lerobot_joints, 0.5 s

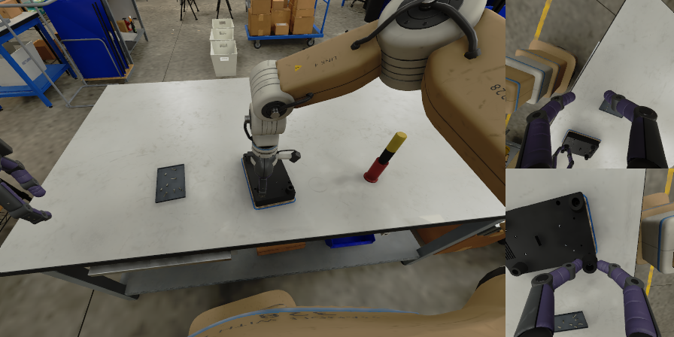R joints 107 7 -124 87 -58 16 8, 418 -133 102, 0 1 -100, -96 29 0, 19, tips 0 -18 146, 0 18 146. L joints 137 36 -123 110 -74 32 4, 370 291 277, 0 1 -100, 90 43 0, 44, tips 0 30 146, 0 -30 146. Torso joints 484. Base. Head -15 50. Camera 98 -19 588, 62 -17 -77, -26 -97 0
{"right_j1.pos": 106.6, "right_j2.pos": 6.6, "right_j3.pos": -123.9, "right_j4.pos": 87.3, "right_j5.pos": -58.0, "right_j6.pos": 16.5, "right_j7.pos": 7.7, "right_grip.pos": 15, "right_thumb_x.pos": 0.0, "right_thumb_y.pos": -18.1, "right_thumb_z.pos": 145.6, "right_index_x.pos": 0.0, "right_index_y.pos": 17.5, "right_index_z.pos": 146.1, "left_j1.pos": 136.9, "left_j2.pos": 35.9, "left_j3.pos": -123.1, "left_j4.pos": 110.3, "left_j5.pos": -74.5, "left_j6.pos": 31.9, "left_j7.pos": 3.5, "left_grip.pos": 35, "left_thumb_x.pos": 0.0, "left_thumb_y.pos": 30.2, "left_thumb_z.pos": 146.0, "left_index_x.pos": 0.0, "left_index_y.pos": -30.3, "left_index_z.pos": 146.4, "t1.pos": 483.9, "forward.pos": 0.0, "left.pos": 0.0, "turn_left.pos": 0.0, "pan.pos": -15.0, "tilt.pos": 50.0}

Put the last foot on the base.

{"right_j1.pos": 102.6, "right_j2.pos": 6.0, "right_j3.pos": -125.3, "right_j4.pos": 85.1, "right_j5.pos": -56.1, "right_j6.pos": 13.5, "right_j7.pos": 6.8, "right_grip.pos": 3, "right_thumb_x.pos": 0.0, "right_thumb_y.pos": -9.9, "right_thumb_z.pos": 142.7, "right_index_x.pos": 0.0, "right_index_y.pos": 5.8, "right_index_z.pos": 141.2, "left_j1.pos": 136.9, "left_j2.pos": 35.9, "left_j3.pos": -123.1, "left_j4.pos": 110.3, "left_j5.pos": -74.5, "left_j6.pos": 31.9, "left_j7.pos": 3.6, "left_grip.pos": 35, "left_thumb_x.pos": 0.0, "left_thumb_y.pos": 31.1, "left_thumb_z.pos": 145.9, "left_index_x.pos": 0.0, "left_index_y.pos": -30.3, "left_index_z.pos": 146.2, "t1.pos": 483.9, "forward.pos": 0.0, "left.pos": 0.0, "turn_left.pos": 0.0, "pan.pos": -14.9, "tilt.pos": 50.0}
